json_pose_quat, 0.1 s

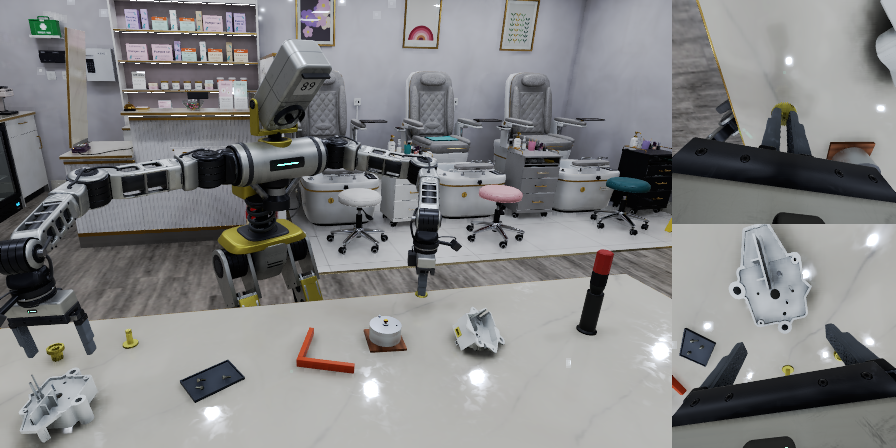R 314 -648 115, 0 13 -99, -62 -78 -10, 110. L 497 196 60, 0 0 -100, 72 -69 0, 10. Base. Camera 1209 -653 645, -75 57 -34, 60 80 1
{"right": {"position": [0.314, -0.648, 0.115], "rotation": [0.060, -0.942, 0.330, 0.022], "gripper": 0.110}, "left": {"position": [0.497, 0.196, 0.060], "rotation": [0.001, -0.919, -0.394, 0.001], "gripper": 0.010}, "base": [0.000, 0.000, 0.000]}

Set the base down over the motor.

{"right": {"position": [0.323, -0.652, 0.102]}, "left": {"gripper": 0.007}}
